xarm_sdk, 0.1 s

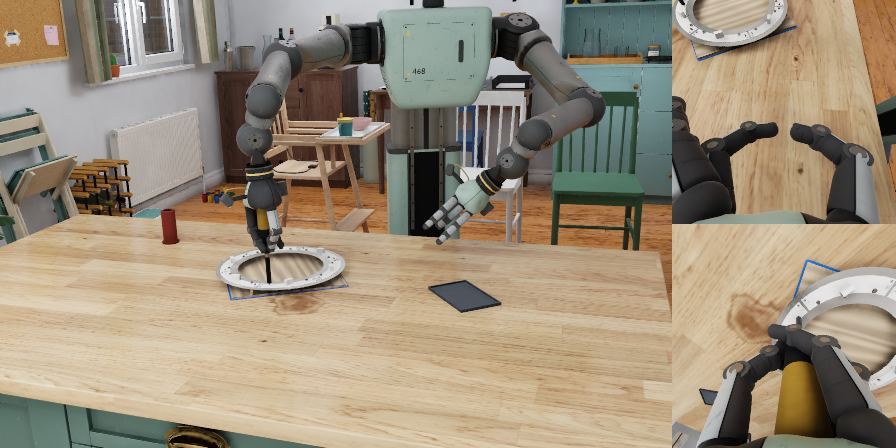R 659 -476 119, 7 8 -99, -86 -49 -10, 21, tips 0 -2 143, 23 -8 141, 0 36 147, -23 -5 144. L 501 -74 94, -25 -69 -68, -93 37 -3, 12, tips 0 16 129, 23 -102 129, 0 -14 130, -23 -102 129. Base. Camera 2224 -415 622, -96 5 -28, 6 100 -4
right.set_servo_cartesian([658.9, -476.2, 118.9, -174.3, 2.0, -60.2])
right.set_gripper_position(140)
right.move_thumb(0.0, -2.5, 143.2)
right.move_index(23.0, -7.8, 140.8)
right.move_middle(0.0, 36.1, 147.2)
right.move_ring(-23.0, -5.3, 143.6)
left.set_servo_cartesian([500.5, -74.2, 93.7, -177.4, -47.3, -113.6])
left.set_gripper_position(80)
left.move_thumb(0.0, 15.9, 128.7)
left.move_index(23.0, -102.2, 128.9)
left.move_middle(0.0, -13.6, 130.3)
left.move_ring(-23.0, -102.4, 129.1)
base.move(0.0, 0.0, 0.0)

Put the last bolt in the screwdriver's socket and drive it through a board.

right.set_servo_cartesian([658.8, -476.7, 112.6, -174.4, 2.0, -60.1])
right.set_gripper_position(38)
right.move_thumb(0.0, 15.7, 132.0)
right.move_index(23.0, -8.3, 140.5)
right.move_middle(0.0, 7.3, 139.3)
right.move_ring(-23.0, -5.5, 143.5)
left.set_servo_cartesian([500.9, -74.5, 93.6, -177.4, -47.3, -113.5])
left.set_gripper_position(83)
left.move_thumb(0.0, 16.3, 128.9)
left.move_index(23.0, -102.3, 128.9)
left.move_middle(0.0, -13.5, 130.3)
left.move_ring(-23.0, -102.1, 129.5)
